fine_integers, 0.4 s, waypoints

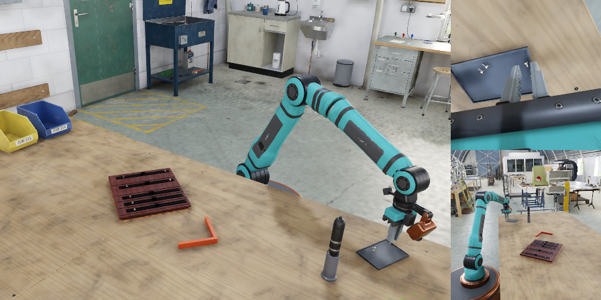R 415 726 36, 1 -3 -100, -88 47 -2, 16. Base. Camera 1671 808 858, -77 -47 -43, -54 84 5
41491,72621,3618,16136,-26817,463,1576,0,0,0

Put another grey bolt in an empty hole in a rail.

41384,72581,3377,16149,-26869,449,1576,0,0,0
